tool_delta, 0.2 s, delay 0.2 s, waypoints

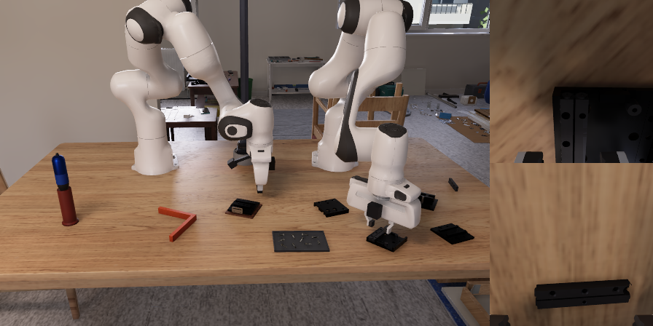R 47 589 1270, 0 100 10, -3 -10 99, 80. L 372 592 968, 0 100 -1, 70 -1 -71, 36. Camera 631, 0 38 92, 100 0 0

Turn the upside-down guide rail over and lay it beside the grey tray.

R499501500501500500500 L499499510500501498500
